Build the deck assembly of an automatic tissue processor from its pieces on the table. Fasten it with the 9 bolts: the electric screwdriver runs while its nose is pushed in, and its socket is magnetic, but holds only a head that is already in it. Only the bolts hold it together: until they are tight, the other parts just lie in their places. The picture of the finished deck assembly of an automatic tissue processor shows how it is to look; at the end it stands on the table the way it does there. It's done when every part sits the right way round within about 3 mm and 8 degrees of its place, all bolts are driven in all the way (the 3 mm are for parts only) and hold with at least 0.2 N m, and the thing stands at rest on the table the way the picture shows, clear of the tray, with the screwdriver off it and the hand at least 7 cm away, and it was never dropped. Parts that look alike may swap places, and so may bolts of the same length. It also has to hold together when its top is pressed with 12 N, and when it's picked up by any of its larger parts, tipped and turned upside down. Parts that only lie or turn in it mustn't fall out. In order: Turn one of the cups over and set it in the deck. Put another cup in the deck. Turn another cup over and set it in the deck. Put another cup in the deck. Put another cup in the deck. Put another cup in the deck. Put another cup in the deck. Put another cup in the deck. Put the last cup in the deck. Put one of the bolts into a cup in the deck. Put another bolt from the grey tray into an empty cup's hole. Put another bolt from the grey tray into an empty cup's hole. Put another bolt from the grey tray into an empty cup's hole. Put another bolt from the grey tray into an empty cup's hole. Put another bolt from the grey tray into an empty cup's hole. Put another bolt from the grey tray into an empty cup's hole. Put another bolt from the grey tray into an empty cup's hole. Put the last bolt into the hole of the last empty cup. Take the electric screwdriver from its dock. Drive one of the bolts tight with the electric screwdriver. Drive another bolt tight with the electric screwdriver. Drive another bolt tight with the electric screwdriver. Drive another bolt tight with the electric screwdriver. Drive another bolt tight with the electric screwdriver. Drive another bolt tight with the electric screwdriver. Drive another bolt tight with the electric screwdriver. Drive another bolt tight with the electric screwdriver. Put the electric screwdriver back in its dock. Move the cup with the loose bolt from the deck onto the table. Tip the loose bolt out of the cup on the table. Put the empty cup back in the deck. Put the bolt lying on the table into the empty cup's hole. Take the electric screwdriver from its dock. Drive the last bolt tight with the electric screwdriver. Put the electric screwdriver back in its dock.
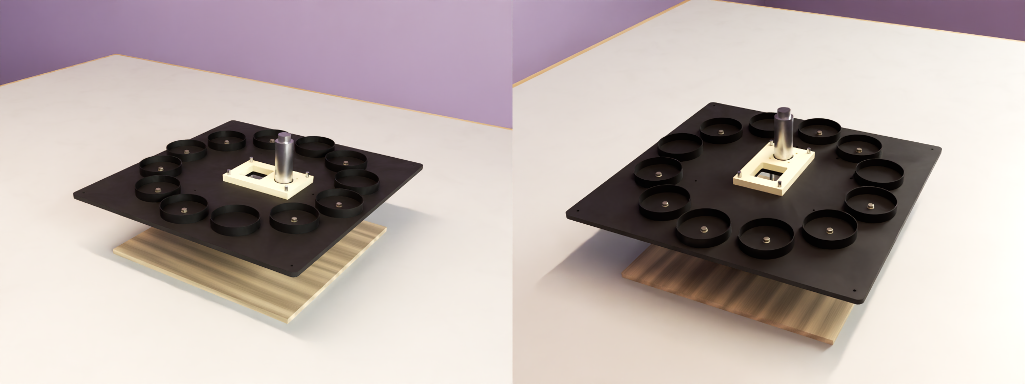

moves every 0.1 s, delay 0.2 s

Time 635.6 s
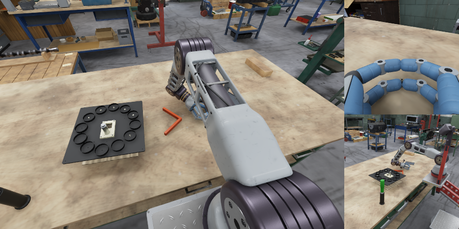C548 R550648379574529439436501423000t519493629i518505629m482508631r482492631e516556361 E484548

Ri500497498m500494496
Ri500498499m500494497r500506497
Rt500501500m500495497
hold
Ri500498499r500505497
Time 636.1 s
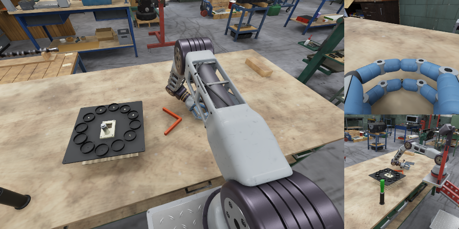C548 R550648379574529439436501423000t519493629i518505629m482508631r482492631e516556361 E484548

hold
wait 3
R498494501
R496487501501499501500
R489479503502498502500i500499499
R482473506503498503500
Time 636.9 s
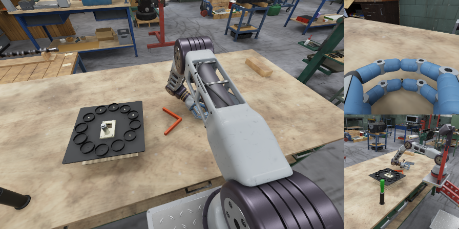C548 R549646380574529439436501423000t519492630i518505630m482508631r482492632e516555361 E484548

R475468507503497504500
R471465508504497505500i500498499
R465468505505496507500
R460473500506495509500
R456479496506494510500
